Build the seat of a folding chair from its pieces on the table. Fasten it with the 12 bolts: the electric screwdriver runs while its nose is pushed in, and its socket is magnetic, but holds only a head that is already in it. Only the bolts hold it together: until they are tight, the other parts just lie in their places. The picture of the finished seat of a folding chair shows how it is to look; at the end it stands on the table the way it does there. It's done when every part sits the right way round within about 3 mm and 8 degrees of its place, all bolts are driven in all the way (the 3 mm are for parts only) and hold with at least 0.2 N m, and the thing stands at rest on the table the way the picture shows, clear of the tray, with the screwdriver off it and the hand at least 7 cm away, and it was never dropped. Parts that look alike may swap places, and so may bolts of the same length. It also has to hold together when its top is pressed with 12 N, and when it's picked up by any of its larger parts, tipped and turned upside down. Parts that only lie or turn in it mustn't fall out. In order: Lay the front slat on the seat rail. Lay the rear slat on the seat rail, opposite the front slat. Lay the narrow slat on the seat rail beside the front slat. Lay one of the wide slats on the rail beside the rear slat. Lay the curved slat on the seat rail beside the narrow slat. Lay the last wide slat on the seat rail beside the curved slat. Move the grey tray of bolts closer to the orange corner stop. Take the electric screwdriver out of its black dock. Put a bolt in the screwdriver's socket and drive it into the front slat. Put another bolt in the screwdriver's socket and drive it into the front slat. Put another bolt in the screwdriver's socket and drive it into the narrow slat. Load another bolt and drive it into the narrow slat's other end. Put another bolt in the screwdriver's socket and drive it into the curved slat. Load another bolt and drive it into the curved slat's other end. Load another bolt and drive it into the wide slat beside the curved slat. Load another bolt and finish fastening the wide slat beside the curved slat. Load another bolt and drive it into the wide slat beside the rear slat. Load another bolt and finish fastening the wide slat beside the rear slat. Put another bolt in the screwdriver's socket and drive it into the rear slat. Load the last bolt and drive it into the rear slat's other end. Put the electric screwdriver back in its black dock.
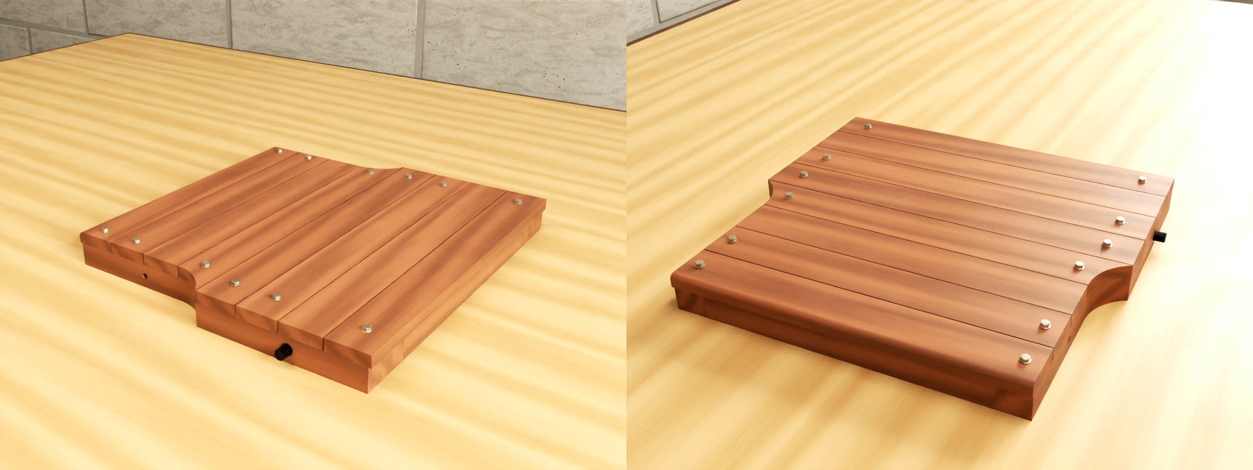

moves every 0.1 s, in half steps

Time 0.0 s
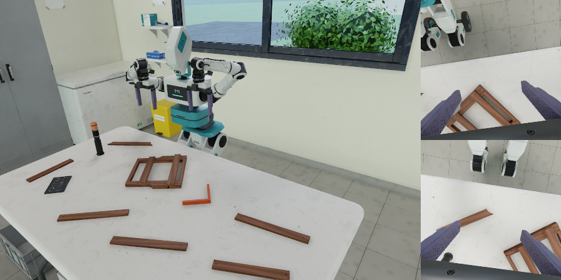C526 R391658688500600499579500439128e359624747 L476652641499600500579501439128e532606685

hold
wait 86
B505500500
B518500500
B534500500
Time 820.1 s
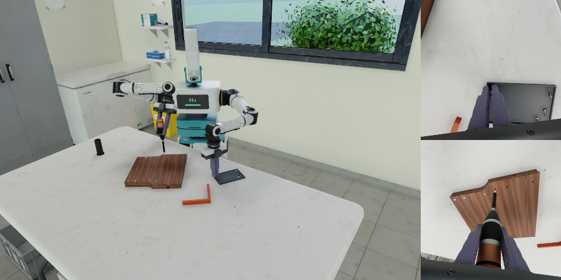C526 R418679629479584450592500462036e359623676 L493721583500600499584500555007e544660638

L502502500500506500500
L504502500500512500500
L508502500500524500500
L510502501500534500500
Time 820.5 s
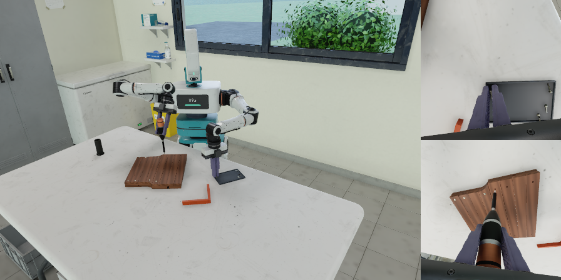C526 R418679629479584450592500462036e359623676 L494721583500600499589501546007e545660638

L510502501500540500500
L512502501500542498500
L512502501500542498500
L514502501500540498500
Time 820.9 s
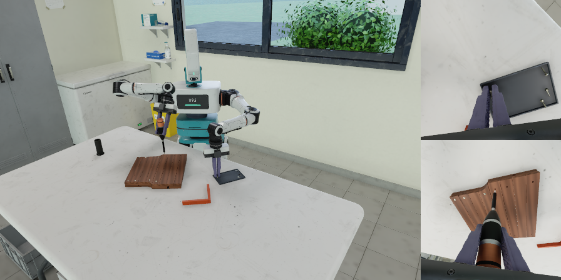C526 R418679629479584450592500462036e359623676 L496721583499600499599501517007e547660639

L514502501500540498500
L512502501500542500497
L510500501500542500500
L510500501500542500500
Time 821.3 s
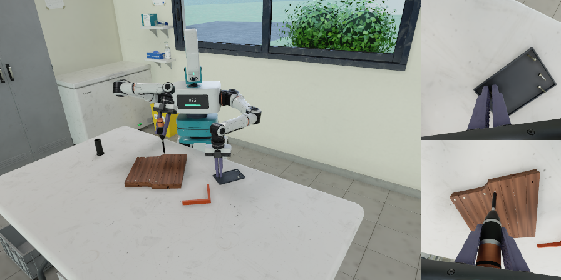C526 R418679629479584450592500462036e359623676 L499722584499600499599501486007e549660639

L510500501500542500500
L510500501500540498500
L510500501500540498500
L510500501500540500500
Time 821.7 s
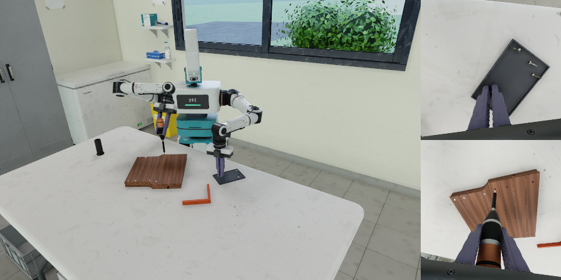C526 R418679629479584450592500462036e359623676 L501722584500600499590500456006e551659640

L510500501500538500500e508486502
L508500500500526500500e506466502
Re502502502 L504500500500512500500
Le500492500
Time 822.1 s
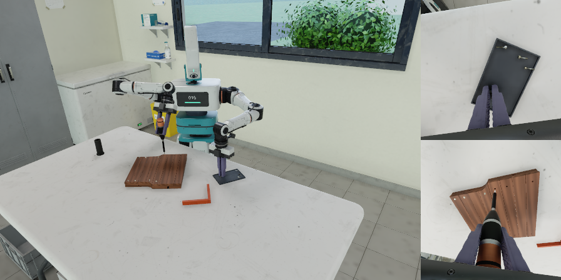C526 R418678629480584449592499462036e358622676 L503721584499600499579500439006e552656640

Re504510506
Le498492500
Re504508506
Le498494500
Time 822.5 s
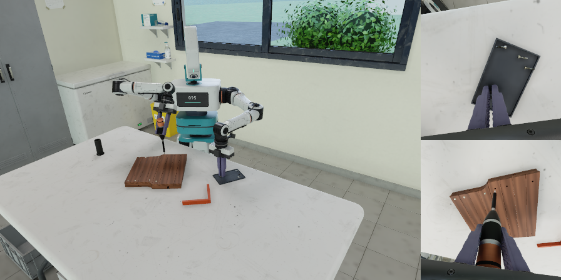C526 R418678628480584449592499462036e358622676 L502721584499600499579500439006e552655640

Re504508506
Le498494500
Re504508506
Le498492500
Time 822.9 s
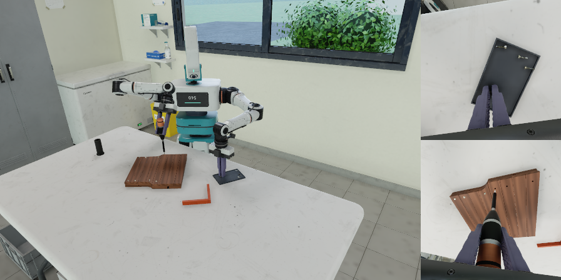C526 R418678628480584449592499462036e358622676 L502721584499600499579500439006e552655640

Re504508506
Le500494500
Re504510506
Le498494500
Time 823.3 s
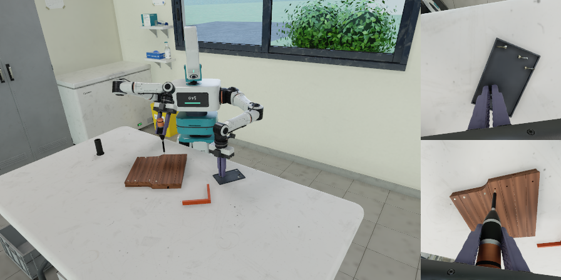C526 R418678628480584450592499462036e358622676 L502721584499600499579500439006e552655640

Re504506506
L500498500500500500500e498492500
Re504508506
Le500492500
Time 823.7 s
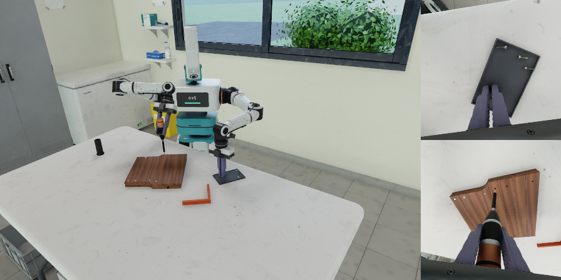C526 R418678628480584449592499462036e358622676 L502721584499600500579500439006e552655640

Re504508506
Le500494500
Re502506504
Le500494500
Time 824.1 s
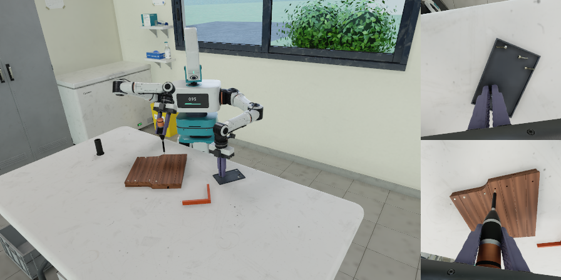C526 R418678628479584450592500462036e359622676 L502722584499600499579500439006e552655640

hold
L500496498
hold
hold
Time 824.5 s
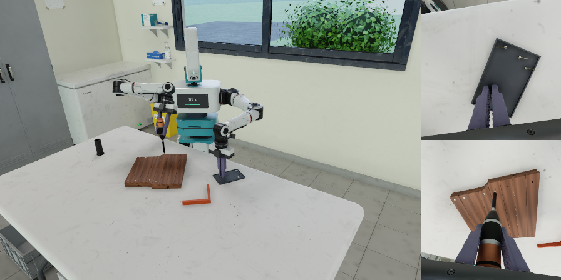C526 R418679629479584450592500462036e359622676 L503722584499600500579500439006e552655640

hold
hold
hold
hold
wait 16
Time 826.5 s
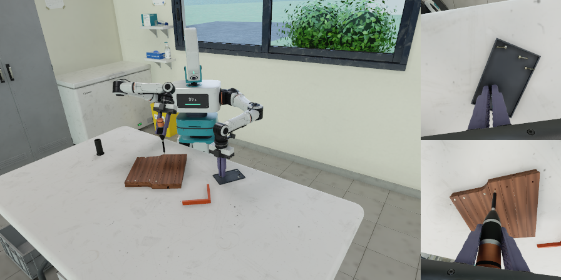C526 R418679629479584450592500462036e359622676 L503722584499600500579500439006e552655640

hold
hold
hold
hold
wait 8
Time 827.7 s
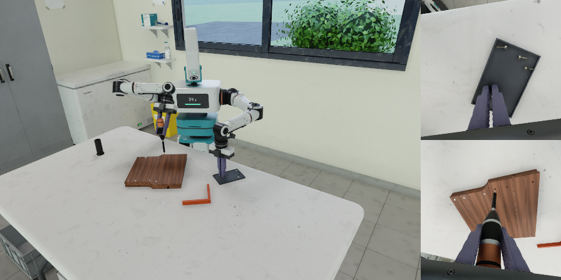C526 R418679629479584450592500462036e359622676 L503722584499600500579500439006e552655640

hold
hold
hold
hold
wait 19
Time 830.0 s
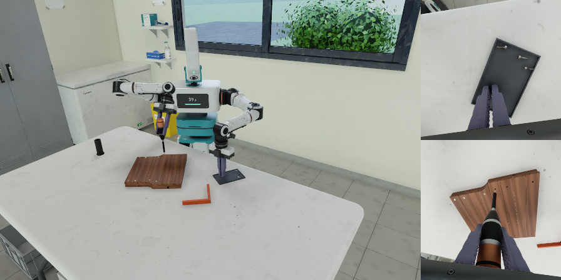C526 R418679629479584450592500462036e359622676 L503722584499600500579500439006e552655640

hold
hold
hold
hold
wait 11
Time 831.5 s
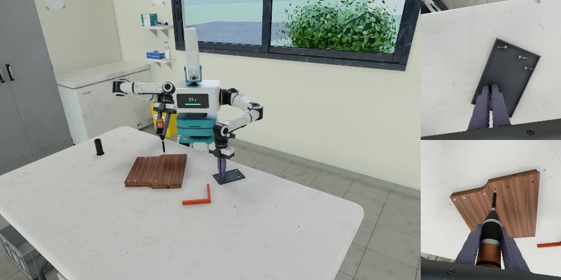C526 R418679629479584450592500462036e359622676 L503722584499600500579500439006e552655640

hold
hold
hold
hold
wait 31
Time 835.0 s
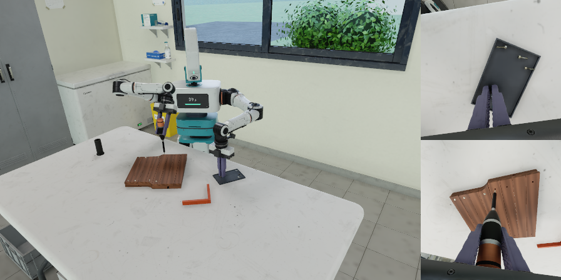C526 R418679629479584450592500462036e359622676 L503722584499600500579500439006e552655640

hold
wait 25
L500500500500494500500
L500500500500486500500
L500500500500476500500
